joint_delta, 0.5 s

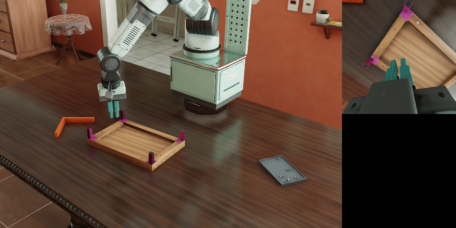R joints -20 53 -33 102 33 40 97, 468 -81 116, -10 -9 -99, -81 59 2, 10. Camera 1365 983 815, -67 -58 -46, -65 76 0

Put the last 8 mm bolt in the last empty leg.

R426460509561419448409501
